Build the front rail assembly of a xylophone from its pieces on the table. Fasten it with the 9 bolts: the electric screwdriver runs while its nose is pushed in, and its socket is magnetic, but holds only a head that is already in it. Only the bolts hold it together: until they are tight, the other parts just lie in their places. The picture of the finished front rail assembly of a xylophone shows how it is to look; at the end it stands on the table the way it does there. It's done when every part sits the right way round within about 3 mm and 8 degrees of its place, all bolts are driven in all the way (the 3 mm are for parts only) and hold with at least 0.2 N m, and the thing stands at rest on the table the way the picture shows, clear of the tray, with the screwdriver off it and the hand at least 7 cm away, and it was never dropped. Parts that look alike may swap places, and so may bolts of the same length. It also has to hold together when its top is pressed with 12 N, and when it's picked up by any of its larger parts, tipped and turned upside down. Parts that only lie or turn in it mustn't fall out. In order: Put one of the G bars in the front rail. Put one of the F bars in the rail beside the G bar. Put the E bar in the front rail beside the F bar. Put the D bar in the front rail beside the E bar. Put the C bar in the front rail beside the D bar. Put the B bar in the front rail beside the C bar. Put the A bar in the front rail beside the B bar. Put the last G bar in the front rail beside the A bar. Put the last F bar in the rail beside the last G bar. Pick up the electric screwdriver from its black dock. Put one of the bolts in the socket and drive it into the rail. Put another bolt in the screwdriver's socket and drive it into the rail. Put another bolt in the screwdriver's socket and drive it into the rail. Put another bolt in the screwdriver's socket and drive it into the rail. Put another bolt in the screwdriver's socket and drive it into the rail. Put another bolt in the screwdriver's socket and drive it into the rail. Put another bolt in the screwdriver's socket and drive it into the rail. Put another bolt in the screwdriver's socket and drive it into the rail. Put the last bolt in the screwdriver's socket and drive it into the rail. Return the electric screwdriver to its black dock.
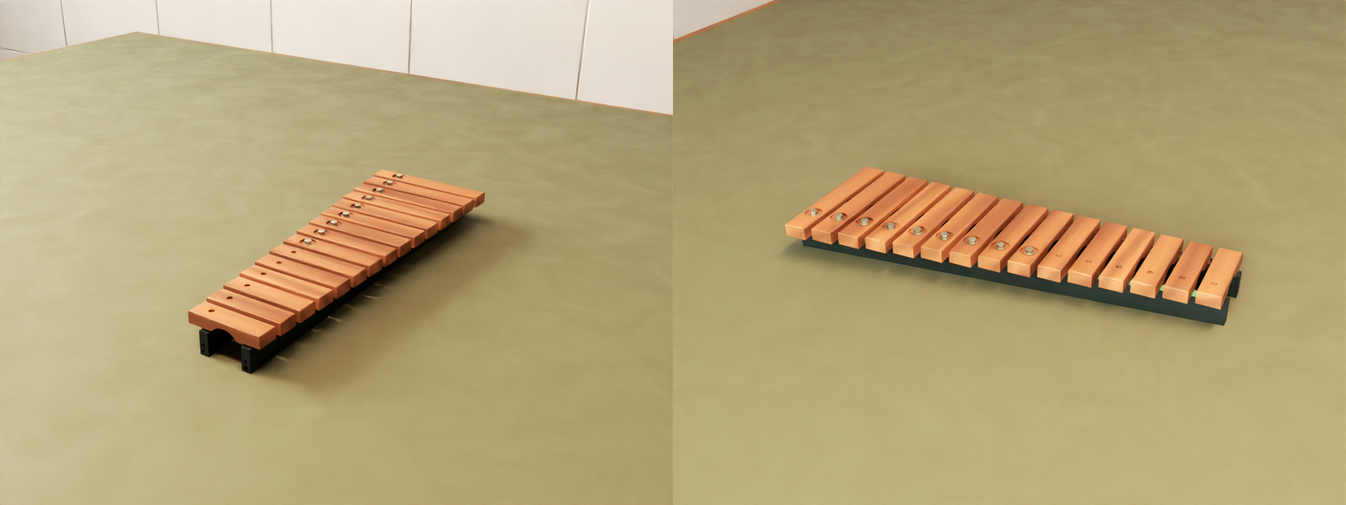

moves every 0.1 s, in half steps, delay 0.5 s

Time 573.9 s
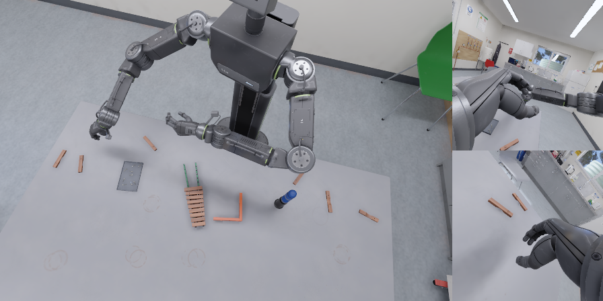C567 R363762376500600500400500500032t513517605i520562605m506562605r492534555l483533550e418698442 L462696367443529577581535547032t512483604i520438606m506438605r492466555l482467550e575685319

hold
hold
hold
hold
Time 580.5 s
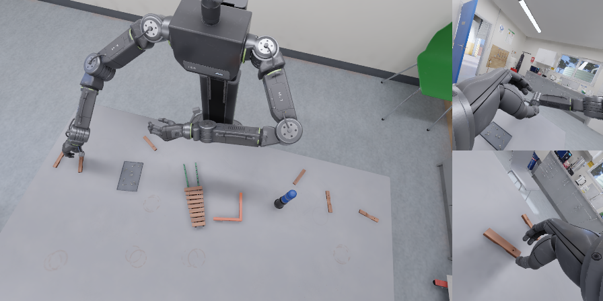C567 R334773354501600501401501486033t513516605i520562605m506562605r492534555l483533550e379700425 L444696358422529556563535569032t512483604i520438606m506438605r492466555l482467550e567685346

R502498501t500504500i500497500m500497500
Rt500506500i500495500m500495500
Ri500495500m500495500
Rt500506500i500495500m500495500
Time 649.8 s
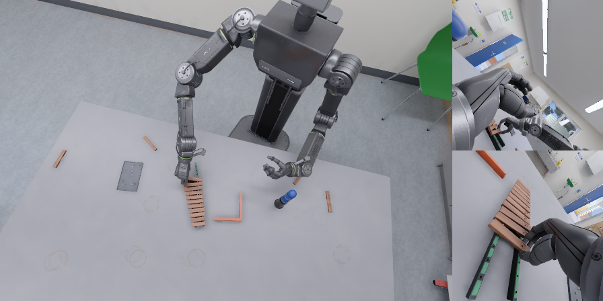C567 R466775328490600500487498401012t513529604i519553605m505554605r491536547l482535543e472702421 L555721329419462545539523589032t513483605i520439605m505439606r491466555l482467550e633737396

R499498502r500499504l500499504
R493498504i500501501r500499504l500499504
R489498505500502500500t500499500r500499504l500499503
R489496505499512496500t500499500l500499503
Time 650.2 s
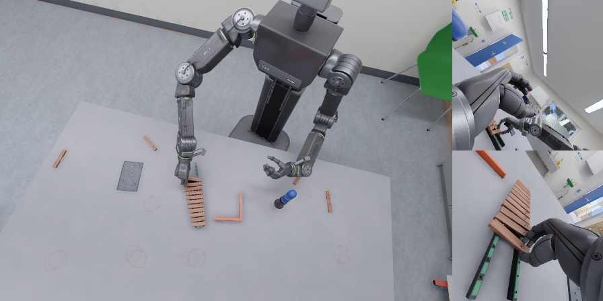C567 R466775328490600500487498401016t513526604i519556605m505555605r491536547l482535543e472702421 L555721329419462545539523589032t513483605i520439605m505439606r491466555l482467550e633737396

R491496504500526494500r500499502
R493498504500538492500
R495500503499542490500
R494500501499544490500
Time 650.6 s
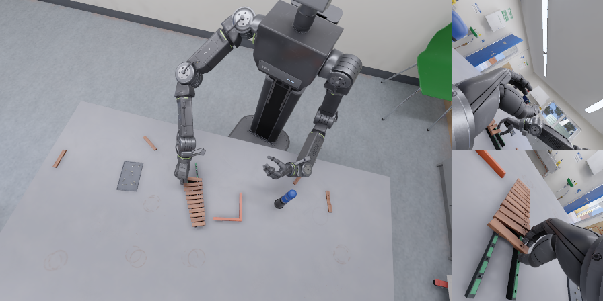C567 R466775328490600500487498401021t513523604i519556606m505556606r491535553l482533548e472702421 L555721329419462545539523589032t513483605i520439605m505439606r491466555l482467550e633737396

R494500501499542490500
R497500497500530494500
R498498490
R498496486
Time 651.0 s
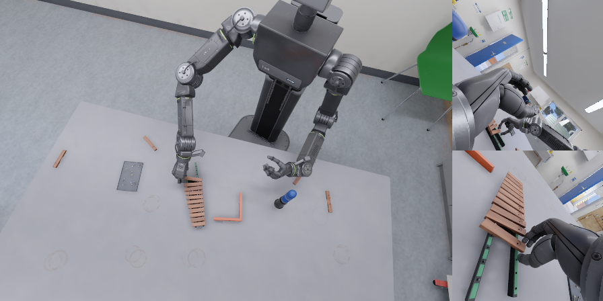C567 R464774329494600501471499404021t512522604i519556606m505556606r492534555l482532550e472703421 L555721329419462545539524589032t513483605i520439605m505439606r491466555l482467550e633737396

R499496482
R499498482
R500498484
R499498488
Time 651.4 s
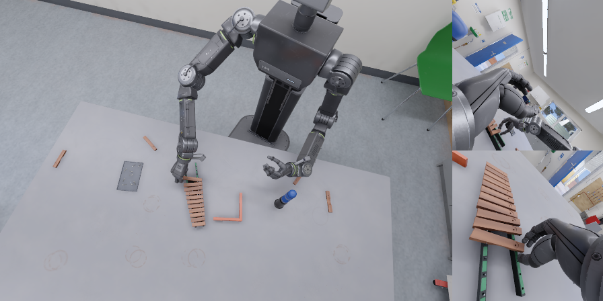C567 R463775329500600502451501413021t512522604i519556606m505556606r492533555l482532550e475705420 L555721329419462545539523589032t513483605i520439605m505439606r491466555l482467550e633737396

R500496492
hold
hold
hold
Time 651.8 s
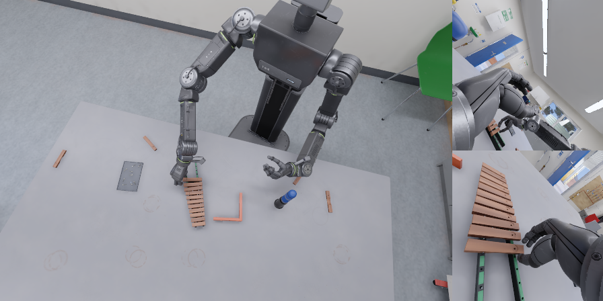C567 R463775325500600502450502413021t512522604i519556606m505556606r492533555l482532550e477705417 L555721329419462545539523589032t513483605i520439605m505439606r491466555l482467550e633737396

hold
hold
hold
hold
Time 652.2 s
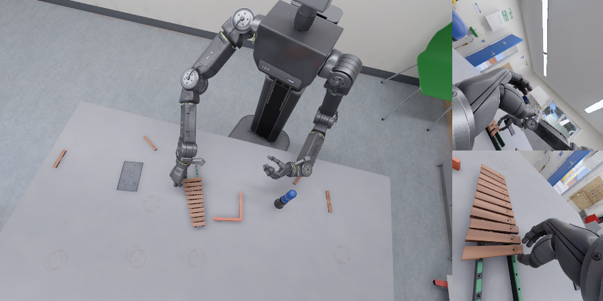C567 R462774324500600502450502413021t512522604i519556606m505556606r492533555l482532550e478704415 L555721329419462545539523589032t513483605i520439605m505439606r491466555l482467550e633737396

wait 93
R501492504 L505494505495500495500
R500480506 L511490510489502488500e532492488
R498462507 L518484514480504480500
R498446507 L525480516475506473500
R499442504e474474511 L527478518471506468500
R500448502 L527478518469508467500t500499500
R502462500 L524478514469508467500t500500499i500499500m500499500
L522480513469508467500
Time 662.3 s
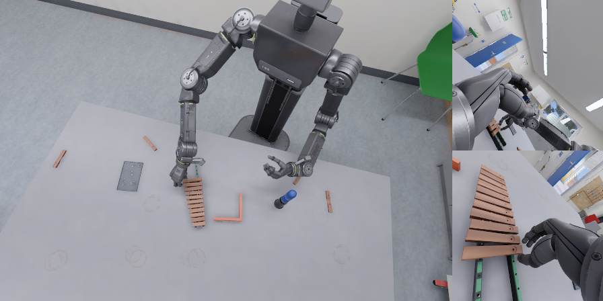C567 R462773324500600502450502413021t512522604i519556606m505556606r492533555l482532550e477704415 L556721330418466546540525588032t513483605i520439605m505439606r491466555l482467550e635737395

L519480510469506467500
L516482506469506467500
L513484501469508467500t500500501
L509486496469508467500
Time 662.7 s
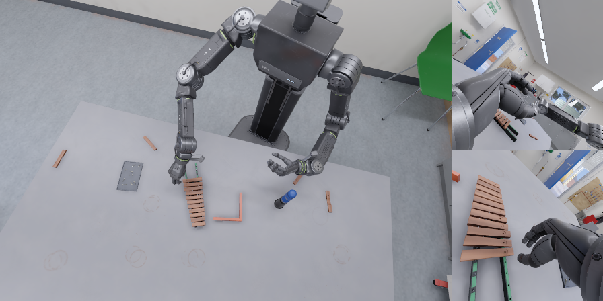C567 R462764324500600501450501413021t512522604i519557606m505556606r492533555l482532550e473700418 L560718333416488553548530583032t513483605i520439605m505439606r491466555l482467550e647733391

L504488491469508467500
L501492487469506467500
L496494483469506467500e527444427
L492498477468506465500
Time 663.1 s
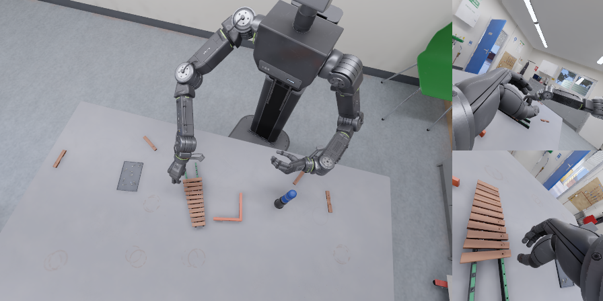C567 R462762324500600502450501413021t512522604i519557606m505556606r492533555l482532550e472699418 L563716334419516556557534574033t513483604i520438605m505438606r491466555l482467550e658726385

L486500470468506465500
L483502465471506466500
L481506457469506467500
L477508450469506467500
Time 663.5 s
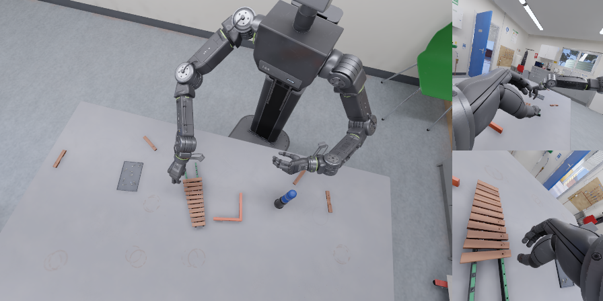C567 R462762324500600502450501413021t512522604i519557606m505556606r492533555l482532550e472699418 L564715333426538555567535566033t513483605i520438605m505438606r491466555l482467550e665719375

L473512443468506465500
L470514440468506465500
L465518435468506465500t500501500
L459518430468506465500
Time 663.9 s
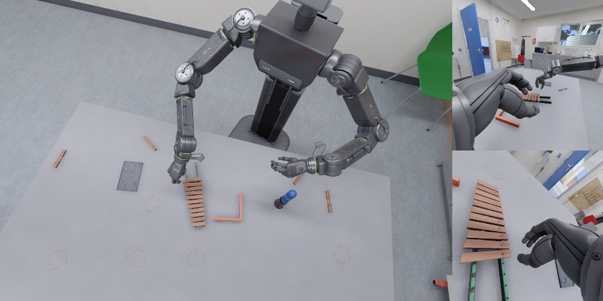C567 R462762324500600502450501413021t512522604i519557606m505556606r492533555l482532550e472699418 L563716328440565547577530556033t513483605i520438605m505438606r491466555l482467550e667709362

L454520427467506467500
L454522425467506467500
L453526423467506467500
R501498504 L452528417466506465500
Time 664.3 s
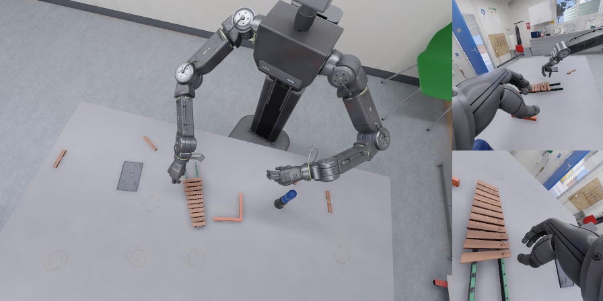C567 R462762324500600502450501413021t512522604i519557606m505556606r492533555l482532550e472699418 L559719318457583536585523548033t513483605i520438605m505438606r491466555l482467550e660705350

L455524423469506469500
L461520436475506473500
L473512457483504482500
hold
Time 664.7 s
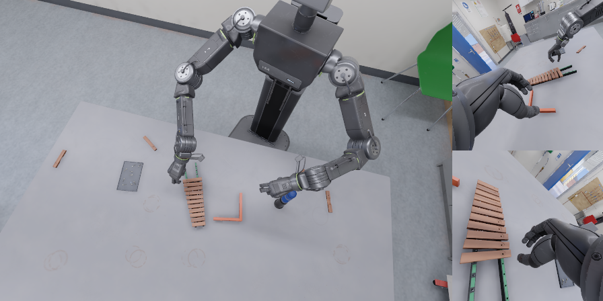C567 R462762324500600502450501413021t512522604i519557606m505556606r492533555l482532550e472699418 L552723304476595521590514541034t513484605i520438605m505438606r491466555l482467550e646704340

L495502497495500497500
L500500502
hold
hold
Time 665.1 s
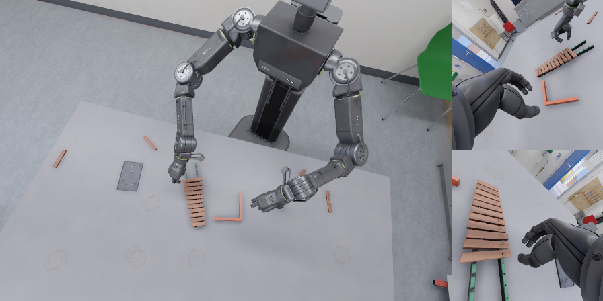C567 R462762324500600502450501413021t512522604i519557606m505556606r492533555l482532550e472699418 L545728290496600505593503536034t513484605i520438605m505438606r491466555l482467550e631702333

hold
hold
hold
hold
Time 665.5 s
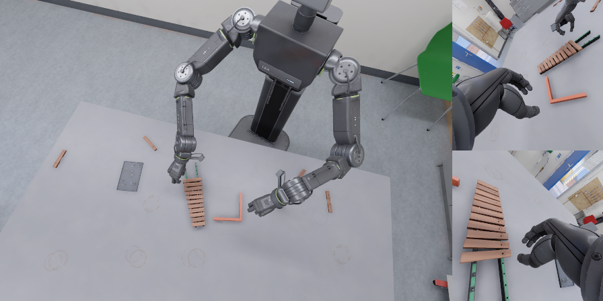C567 R462762324500600502450501413021t512522604i519557606m505556606r492533555l482532550e472699418 L544729287500600500594500535034t513484605i520438605m505438606r491466555l482467550e628701332

hold
B502498499
B505494496
B510489491
B515483487
B520478483
B525473480
B529468476
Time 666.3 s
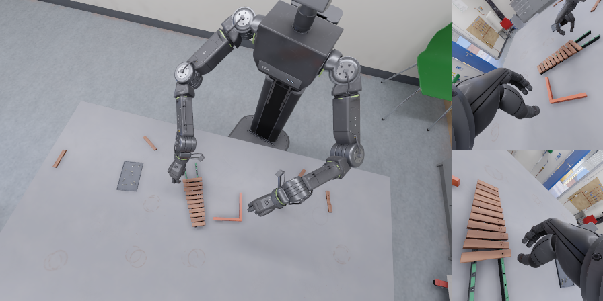C567 R462762324500600502450501413021t512522604i519557606m505556606r492533555l482532550e471699418 L543729287500600500594500535034t513484605i520438605m505438606r491466555l482467550e627701332

B532463472
B535459469
B538456467
B541453464
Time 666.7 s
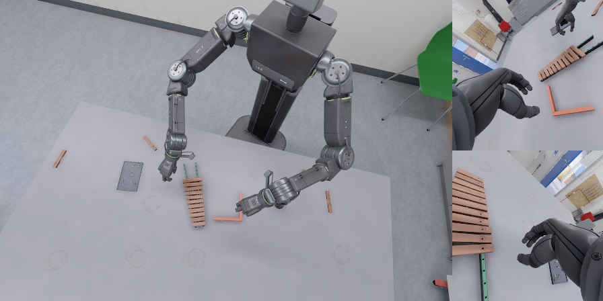C567 R452762327500600502448501415021t512522604i519557606m505556606r492533555l482532550e462699421 L532729287499600500595500532034t513484605i520438605m505438606r491466555l482467550e614701329

B544450462
B546447461
B547446460
B547445459
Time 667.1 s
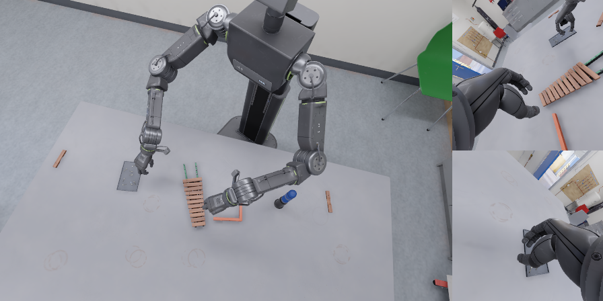C567 R425762334500600502442501419021t512522604i519557606m505556606r492533555l482532550e441699428 L502729288499600500597500525034t513484605i520438605m505438606r491466555l482467550e585701324

B548444458
B548444458
B547445459
B546446460
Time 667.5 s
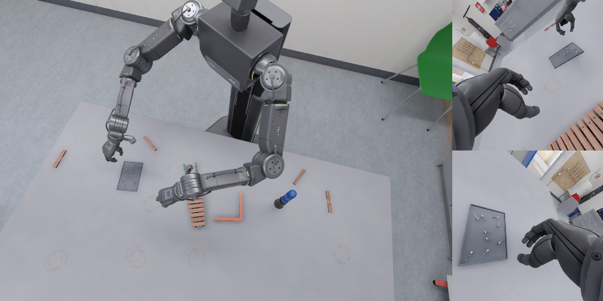C567 R382762350500600502432502427021t512522604i519557606m505556606r492533555l482532550e412699440 L453729295500600500599500513034t513484605i520438605m505438606r491466555l482467550e545701321

B544448462
B542451463
B540454465
B538458468
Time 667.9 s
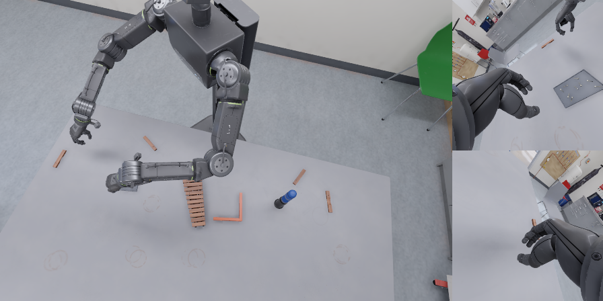C567 R341762372501600502423501436021t512522604i519557606m505556606r492533555l482532550e382699457 L404729309500600500600500501034t513484605i520438605m505438606r491466555l482467550e499701323

B534461471
B530465474
B527470477
B523475481
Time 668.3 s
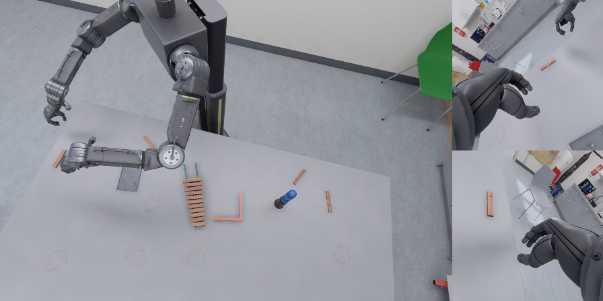C567 R305762397501600501417502445021t512522604i519557606m505556606r492533555l482532550e357699477 L361729327500600500599500489034t513484605i520438605m505438606r491466555l482467550e457701330

B518480485
B513486489
B508491493
hold
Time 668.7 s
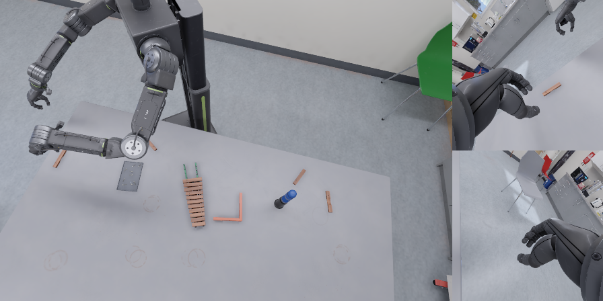C567 R280762419501600501412502452021t512522604i519557606m505556606r492533555l482532550e338699494 L329729344500600500598500480034t513484605i520438605m505438606r491466555l482467550e425701338

hold
L504498499
hold
hold
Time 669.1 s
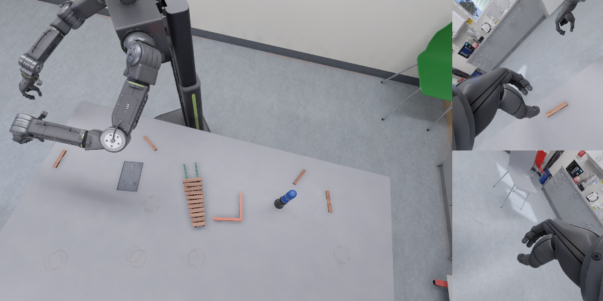C567 R267762432501600501410502457021t512522604i519557606m505556606r492533555l482532550e329699503 L313729355500600500597500476034t513484605i520438605m505438606r491466555l482467550e409701344

hold
hold
hold
hold
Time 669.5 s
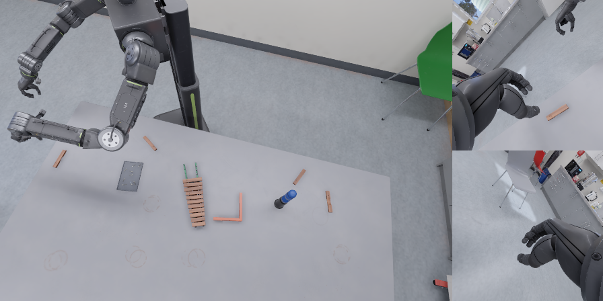C567 R267762433501600501410501457021t512522604i519557606m505556606r492533555l482532550e328699505 L312729355500600500597500475034t513484605i520438605m505438606r491466555l482467550e407701344

hold
hold
hold
hold
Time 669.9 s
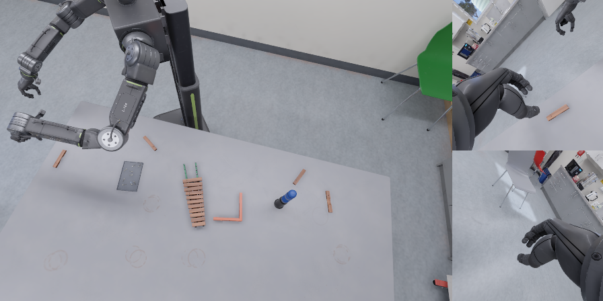C567 R267762433501600501410502457021t512522604i519557606m505556606r492533555l482532550e328699504 L312729355500600500597500475034t513484605i520438605m505438606r491466555l482467550e407701344

hold
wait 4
L501506504
L501528506
L501556510
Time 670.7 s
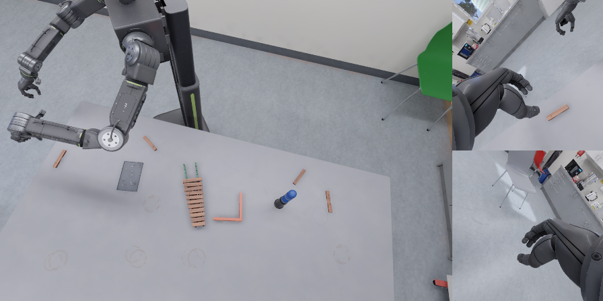C567 R267762433501600501410501457021t512522604i519557606m505556606r492533555l482532550e328699504 L312729355500600500597500475034t513484605i520438605m505438606r491466555l482467550e407701344

L500586515
L498606517500502500500
L498614517
L498610517
L500594516
L500570515
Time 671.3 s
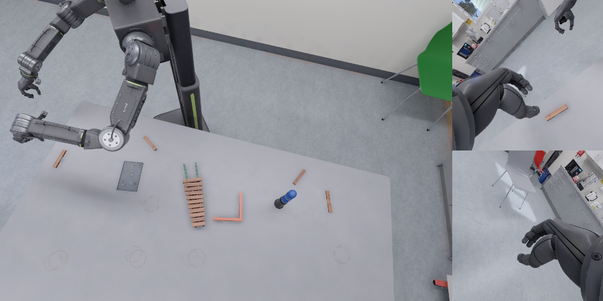C567 R267762433501600501410501457021t512522604i519557606m505556606r492533555l482532550e328699504 L312732356500600500597500475034t513484605i520438605m505438606r491466555l482467550e407703345

L501540510
hold
hold
hold
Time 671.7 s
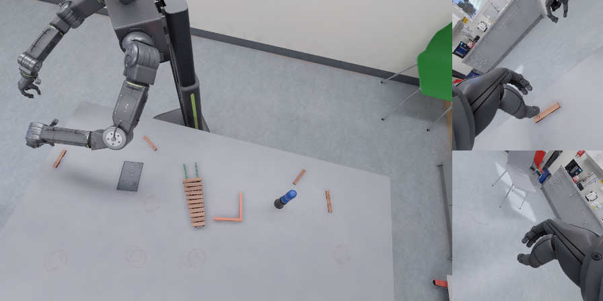C567 R267762433501600501410501457021t512522604i519557606m505556606r492533555l482532550e328699504 L311752359500600501597500475034t513484605i520438605m505438606r491466555l482467550e408709350

hold
hold
hold
hold
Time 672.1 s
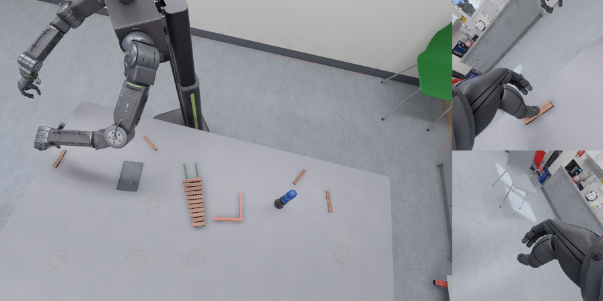C567 R267762433501600501410501457021t512522604i519557606m505556606r492533555l482532550e328699504 L311761360500600501597500475034t513484605i520438605m505438606r491466555l482467550e407712353

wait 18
L502508501
L503524503498502500500
L503544503
L505560503
L504564501
L504562501
L504552501
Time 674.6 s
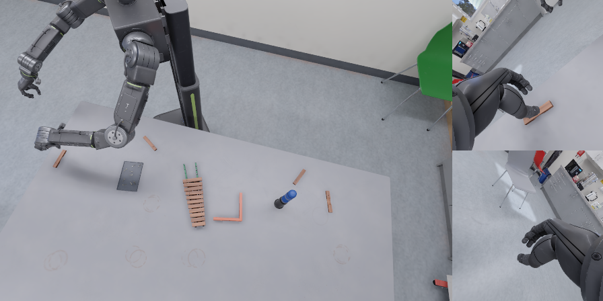C567 R267762433501600501410501457021t512522604i519557606m505556606r492533555l482532550e328699504 L311762360500600501597500475034t513484605i520438605m505438606r491466555l482467550e407712353

L504542501
L504528501
hold
hold
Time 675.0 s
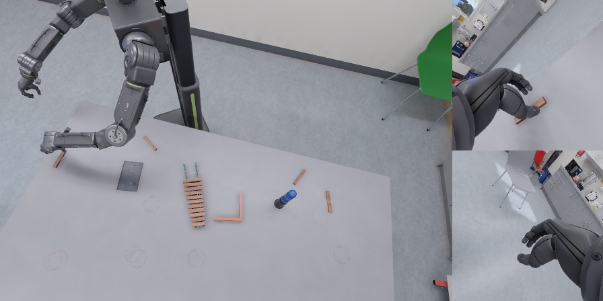C567 R267762433501600501410501457021t512522604i519557606m505556606r492533555l482532550e328699504 L311772360500600500597500474034t513484605i520438605m505438606r491466555l482467550e406715356

Lt500498500i500501500m500501500
Lt500494500i500505500m500506500
hold
Lt500494500i500506500m500506500
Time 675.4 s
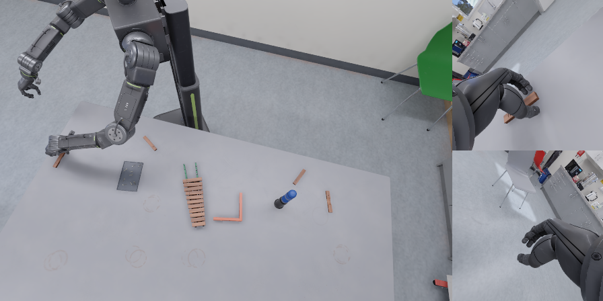C567 R267762433501600501410501457021t512522604i519557606m505556606r492533555l482532550e328699504 L311780360500600500597500474034t513484605i520438605m505438606r491466555l482467550e405716359

Lt500493500i500506500m500506500
L500500502t500493500i500506500m500506500
L500498502t500493500i500506500m500506500
Lt500491499i500506500m500506500
L500496502t500491499i500506500m500506500
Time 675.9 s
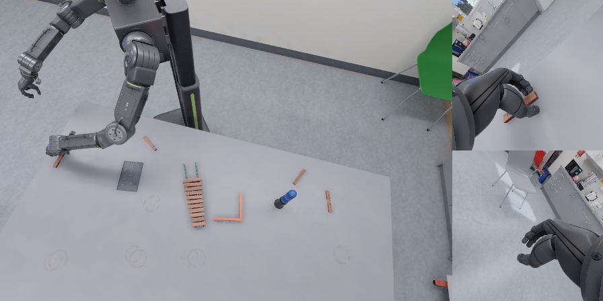C567 R267762433501600501410501457021t512522604i519557606m505556606r492533555l482532550e328699504 L311780360500600500597500474028t513482605i520441606m505442606r491466555l482467550e405717359

Lt500497499i500506500m500501499
Lt500492498i499503499m500503498
Lt501486496i499505498m500506497r500500498l500500499
Lt502480494i498506497m499508496l501500498
